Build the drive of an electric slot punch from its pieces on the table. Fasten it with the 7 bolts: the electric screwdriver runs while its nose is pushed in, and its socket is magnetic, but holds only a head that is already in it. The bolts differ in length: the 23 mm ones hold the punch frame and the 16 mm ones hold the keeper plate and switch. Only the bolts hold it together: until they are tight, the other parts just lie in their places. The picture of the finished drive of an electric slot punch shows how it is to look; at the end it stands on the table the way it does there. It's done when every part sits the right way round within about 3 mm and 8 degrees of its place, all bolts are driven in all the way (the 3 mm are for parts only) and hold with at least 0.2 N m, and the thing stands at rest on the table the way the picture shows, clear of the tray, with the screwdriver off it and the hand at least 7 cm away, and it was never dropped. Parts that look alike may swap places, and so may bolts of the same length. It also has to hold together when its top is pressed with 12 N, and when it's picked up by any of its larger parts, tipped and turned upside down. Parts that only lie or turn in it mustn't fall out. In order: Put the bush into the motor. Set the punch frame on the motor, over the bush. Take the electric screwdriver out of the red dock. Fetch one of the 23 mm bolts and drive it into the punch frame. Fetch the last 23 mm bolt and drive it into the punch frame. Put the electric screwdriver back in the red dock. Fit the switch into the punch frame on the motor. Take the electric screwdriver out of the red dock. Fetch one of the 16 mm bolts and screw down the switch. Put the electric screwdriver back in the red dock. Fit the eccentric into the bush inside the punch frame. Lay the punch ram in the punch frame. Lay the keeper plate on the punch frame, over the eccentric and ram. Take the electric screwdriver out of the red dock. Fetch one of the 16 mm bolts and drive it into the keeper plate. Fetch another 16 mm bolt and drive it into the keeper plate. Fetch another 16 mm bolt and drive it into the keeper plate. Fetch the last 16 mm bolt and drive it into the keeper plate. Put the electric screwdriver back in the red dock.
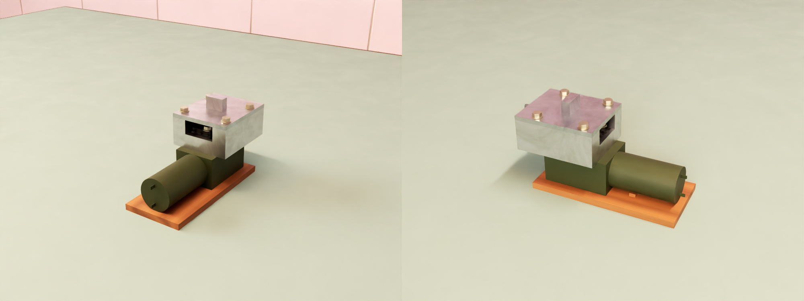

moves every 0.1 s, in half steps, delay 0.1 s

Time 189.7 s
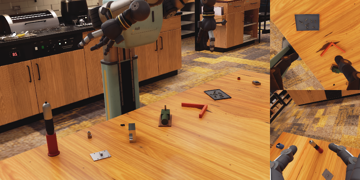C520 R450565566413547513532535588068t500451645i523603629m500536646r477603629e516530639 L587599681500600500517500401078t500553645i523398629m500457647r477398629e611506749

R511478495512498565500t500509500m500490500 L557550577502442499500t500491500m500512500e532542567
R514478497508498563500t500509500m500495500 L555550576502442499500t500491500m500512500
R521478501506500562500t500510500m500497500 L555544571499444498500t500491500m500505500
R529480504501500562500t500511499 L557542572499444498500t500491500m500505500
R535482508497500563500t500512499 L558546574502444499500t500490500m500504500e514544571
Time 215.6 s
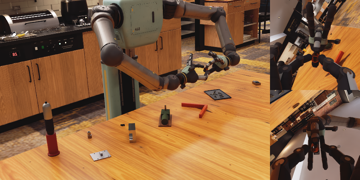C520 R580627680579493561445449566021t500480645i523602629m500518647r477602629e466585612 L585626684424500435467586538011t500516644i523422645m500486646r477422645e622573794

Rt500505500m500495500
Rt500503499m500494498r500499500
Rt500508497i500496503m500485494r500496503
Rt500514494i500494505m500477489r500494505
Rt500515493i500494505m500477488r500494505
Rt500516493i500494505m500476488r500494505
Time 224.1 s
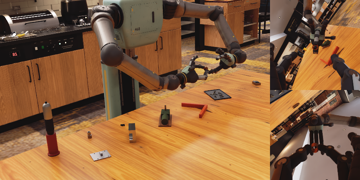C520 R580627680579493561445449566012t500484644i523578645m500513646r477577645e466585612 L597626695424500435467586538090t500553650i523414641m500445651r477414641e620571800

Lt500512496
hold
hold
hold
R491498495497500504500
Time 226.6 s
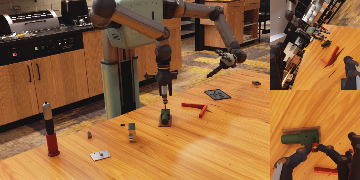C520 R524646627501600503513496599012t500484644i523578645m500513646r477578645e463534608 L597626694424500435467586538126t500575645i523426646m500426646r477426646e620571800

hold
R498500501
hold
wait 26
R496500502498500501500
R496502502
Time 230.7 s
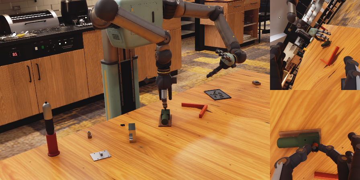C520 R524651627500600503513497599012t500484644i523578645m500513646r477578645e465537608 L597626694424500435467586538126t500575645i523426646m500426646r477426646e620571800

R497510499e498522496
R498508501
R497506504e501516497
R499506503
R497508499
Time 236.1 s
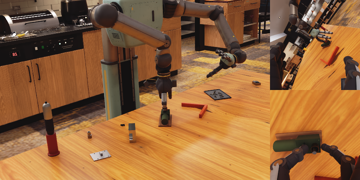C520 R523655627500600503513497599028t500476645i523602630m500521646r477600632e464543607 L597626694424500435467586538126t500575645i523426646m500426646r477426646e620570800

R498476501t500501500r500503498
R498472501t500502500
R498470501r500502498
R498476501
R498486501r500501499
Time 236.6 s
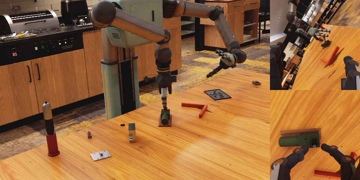C520 R524649627500600503513497599027t500477645i523602629m500521646r477602630e462539607 L597626695424500435467586538126t500575645i523426646m500426646r477426646e620570800

R498494501
hold
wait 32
R496496500
R497490499
R498482501
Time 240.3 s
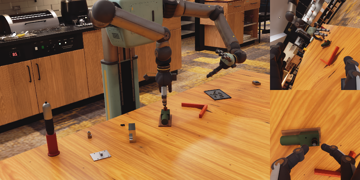C520 R523647627500600503513497599026t500477645i523602629m500521646r477602629e462538607 L597626694424500435467586538126t500575645i523426646m500426646r477426646e620570800

R498476501
R498480501
R498486501
hold
hold
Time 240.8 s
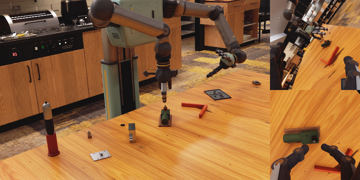C520 R523643627500600503513497599026t500477645i523602629m500521646r477602629e461536607 L597626695424500435467586538126t500575645i523426646m500426646r477426646e620570800

hold
R498498501
hold
B498494494
B493482482
R492500497500500500500 B486468468
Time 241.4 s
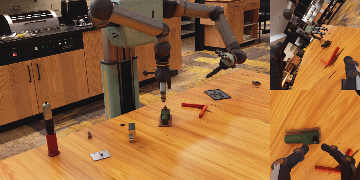C520 R521642627500600502514498599026t500477645i523602629m500521646r477602629e459536607 L596627693423499436467586539126t500575645i523426646m500426646r477426646e620570798

B482459458
B481456455
B483460460
B488473472
B495488487
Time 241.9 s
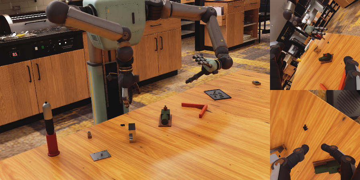C520 R478643615501600503529497596026t500477645i523602629m500521646r477602629e418536607 L562626670414501448474586543126t500575645i523426646m500426646r477426646e605570772

hold
hold
hold
hold
hold
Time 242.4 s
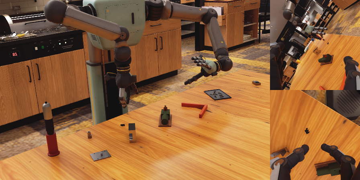C520 R478643616500600503530498595026t500477645i523602629m500521646r477602629e412536607 L562627669414499449474586543126t500575645i523426646m500426646r477426646e603570769

hold
hold
hold
hold
hold
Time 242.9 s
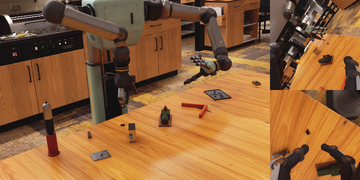C520 R477643616500600503530498595026t500477645i523602629m500521646r477602629e412536607 L561626669414500449474586543126t500575645i523426646m500426646r477426646e602570768

hold
hold
hold
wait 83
R498496501 L498498501498500496500t500497500i500504500m500504500r500504500
R497492499500498500500 L496496500492500493500t500493500i500508500m500507500r500508500
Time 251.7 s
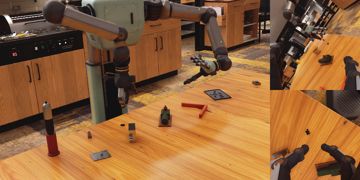C520 R477643616500600503530498595026t500477645i523602629m500521646r477602629e412536607 L561626669414500449474586543126t500575645i523426646m500426646r477426646e602570769

R499488494500496500500t500497500m500503500 L492494497482500482500t500491500i500510500m500510500r500510500
R503484483499492498500t500493500m500507500 L491492495471500467500t500490500i500510500m500510500r500510500
R507486468499488498500t500490500m500510500 L490490494458500456500t500491500i500510500m500510500r500510500
R510492451498486501500t500489500m500511500 L487490491450504447500t500492500i500510500m500510500r500510500
R512500438498486501500t500488500m500511500 L484488490448506443500t500494499i500511500m500511500r500511500
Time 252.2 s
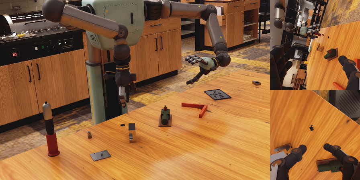C520 R478640610500600502523498597041t500470645i523602629m500529647r477602629e412534607 L559625668415510448501598518103t500562646i523442647m500442647r477442647e603565770

R514504433500486500500t500488500m500511500 L484488490448508443500t500494499i500511500m500511500r500511500
R513504431499486498500t500487500m500512500 L484488490447512441500t500493499i500505500m500505500r500505500
R513504431497486499500t500487500m500512500e531500500 L484486490448516439500t500492500i500505500m500505500r500505500e502472499
R512506434497486499500t500489500m500511500 L486488489451518439500t500491500
R514506433497486499500 L486488489451522439500t500499500i500503500m500503500r500503500
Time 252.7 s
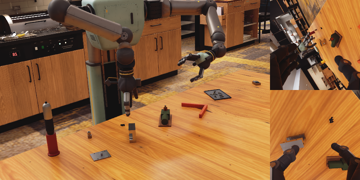C520 R483641591500600502509498600075t500453645i523602629m500546647r477602629e418534607 L556623664421530447552579468082t500553645i523453647m500453647r477453646e603558772

R513508436497486499500 L484488490452526441500t500493500i500506500m500506500r500506500
R512510443497488499500e535522499 L485488487452528443500t500487500i500509500m500509500r500509500
R509516458498492501500 L483488488454530442500t500484500i500508500m500509500r500508500
R503520474498494501500 L481486489456532441500t500501500i500496500m500496500r500496500e504478485
R499518489 L484486490459534442500
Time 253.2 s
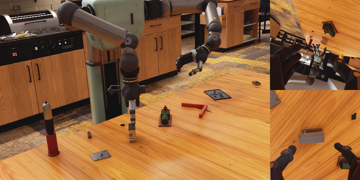C520 R486645576500600501498499600085t500448645i523602629m500551647r477602629e426538607 L552621661429548448566519427059t500539645i523462647m500462647r477462647e603554771

R496512497 L484488490460536444500
R497506499499500498500 L484488490460540444500
L486488489464542444500
R498500501 L486488489467546445500e503466461
L484488490468548447500
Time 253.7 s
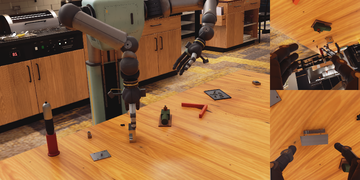C520 R486647575500600500497500600085t500448645i523602629m500551647r477602629e428540607 L549618658441565452528460413073t500546645i523456647m500455647r477455647e604548766

L484488490470548448500
L484488490470550448500
L484490490474550450500
L485490492478548455500
L488492493485538465500
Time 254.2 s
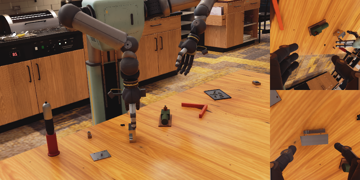C520 R486647575500600500497500600085t500448645i523602629m500551647r477602629e427541607 L545616655454578457463439429074t500547645i523455647m500455647r477455646e604539756

L491494495490526476500
L496496500494514487500
hold
hold
hold
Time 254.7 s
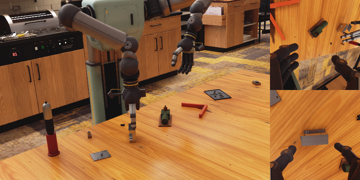C520 R486647575500600500497500600085t500448645i523602629m500551647r477602629e427541607 L544615654460582459443442442074t500547645i523455647m500455647r477455646e603534750

hold
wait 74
R498502501
R496508502
R496520502
R496530502e507528497
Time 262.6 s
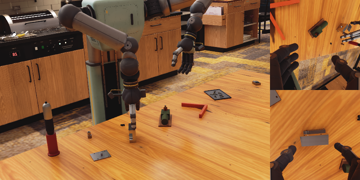C520 R486648575500600500497500600085t500448645i523602629m500551647r477602629e427541607 L544615654459582459443442442074t500547645i523455647m500455647r477455646e603534750

R497534504e505538497
R497536504
R497528504
R499518503
R499512503
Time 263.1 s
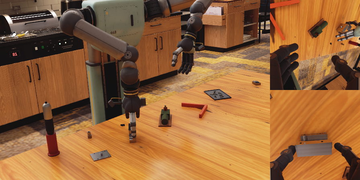C520 R486657575500600500498500600085t500448645i523602629m500551647r477602629e428548606 L544615654459582459443442442074t500547645i523455647m500455647r477455646e603535751

R498506501
hold
hold
Rt500504500m500499500
Rt500507500m500495500
Rt500510500m500492500
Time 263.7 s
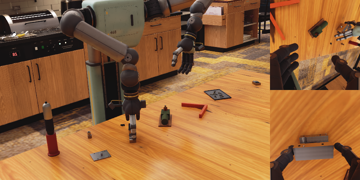C520 R486659575500600500497500600085t500449645i523602629m500551647r477602629e428550606 L544615654459582459443442442074t500547645i523455647m500455647r477455646e603535750

Rt500509500m500489500
Rm500489500
Rt500498500i500500501m500496500r500499501
Rt500508499i500498502m500483497r500496504
Rt500521496i500495505m500467491r500494505
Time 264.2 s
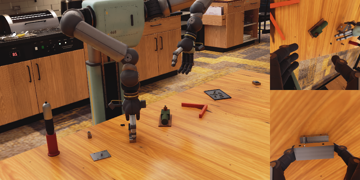C520 R486659575500600500497500600068t500456646i523602629m500541647r477602629e428550606 L544615654459582459443442442074t500547645i523455647m500455647r477455646e603535750

Rt500528494i500494505m500459487r500494505
Ri500494505r500494505
Rt500534491i500494505m500454483r500494505
Ri500494505r500493505
Ri500493505
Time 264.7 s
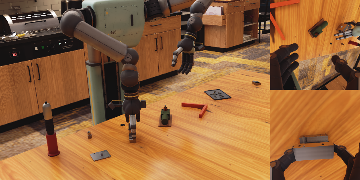C520 R486659575500600500497500600063t500458645i523595635m500538646r477594636e428550606 L544615654459582459443442442074t500547645i523455647m500455647r477455646e603535750

Rt500532492i500495503
Rm500455484r500497502
Rt500531492i500497502r500497502
Ri500495503
hold
Rt500531493i500498501
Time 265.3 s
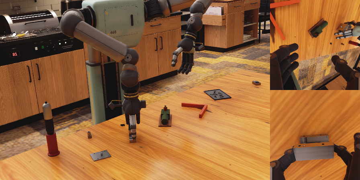C520 R486659575500600500497500600063t500458645i523587641m500538646r477587641e428550606 L544615654459582459443442442074t500547645i523455647m500455647r477455646e603535750

Ri500498501
hold
hold
Ri500498501
hold
hold
hold
Ri500499500
hold
Ri500499500
Ri500497501
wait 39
R498494501
R498488501
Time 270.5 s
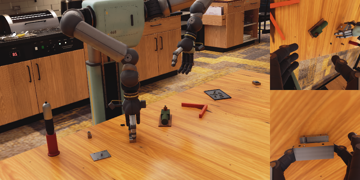C520 R486659575500600500497500600063t500458645i523578645m500538646r477586642e428550606 L544615654459582459443442442074t500547645i523455647m500455647r477455646e603535750

R499480503
R499474503
R498472501
R498478501
R498486501501500502500
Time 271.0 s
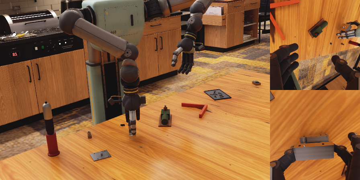C520 R486654575500600500497500600063t500458645i523578645m500538646r477586642e427547606 L544615654459582459443442442074t500547645i523455647m500455647r477455646e603535751

R498490501
hold
hold
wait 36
R498494501499502498500
R499490503501506497500
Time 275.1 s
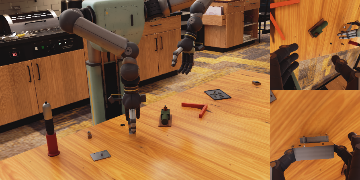C520 R486653575499600501497499600063t500458645i523578645m500538646r477586642e428546606 L544615654459582459443442442074t500547645i523455647m500455647r477455646e603535750

R502484508505516496500
R509478518510532493500
R517476530515544490500
R528478544520552490500
R535480554522556490500
